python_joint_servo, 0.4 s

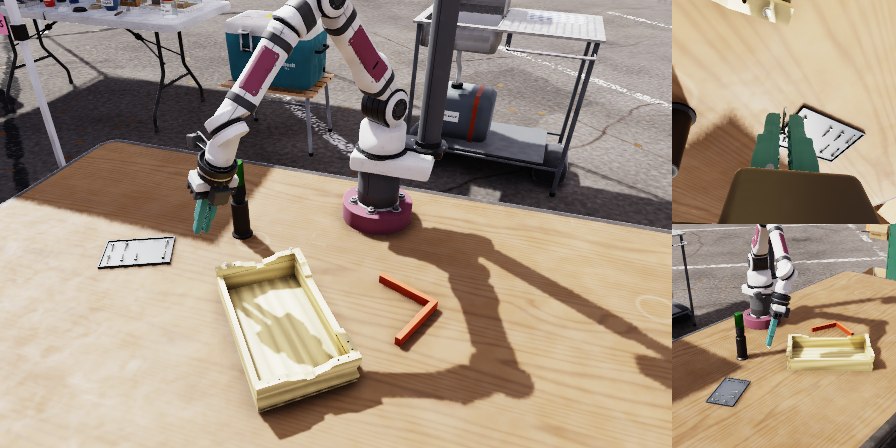R joints 29 32 104 -44 48 -70, 334 -281 121, -6 -36 -93, 79 -59 18, 6. Camera 1044 201 688, -79 -23 -56, -29 96 2
arm.servo_j([0.509, 0.559, 1.816, -0.771, 0.839, -1.217])
arm.gripper.move(0.006)

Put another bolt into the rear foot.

arm.servo_j([0.169, 0.773, 1.651, -1.114, 1.318, -1.086])
arm.gripper.move(0.004)
